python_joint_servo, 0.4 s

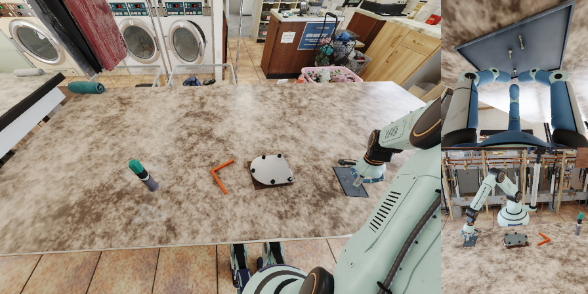R joints 44 33 97 -15 38 24, 319 -432 23, -14 -27 -95, 58 -80 14, 15, tips 0 -16 133, 13 8 133, -14 8 133. Torso joints 155. Base. Camera 57 207 639, 62 -3 -78, -4 -100 0
arm.servo_j([0.765, 0.582, 1.689, -0.267, 0.655, 0.420])
arm.gripper.move(0.015)
arm.move_thumb(0.000, -0.016, 0.133)
arm.move_index(0.013, 0.008, 0.133)
arm.move_middle(-0.014, 0.008, 0.133)
torso.move(0.155)
base.move(0.000, 0.000, 0.000)

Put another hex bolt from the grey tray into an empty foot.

arm.servo_j([0.763, 0.600, 1.691, -0.274, 0.633, 0.421])
arm.move_index(0.013, 0.007, 0.133)
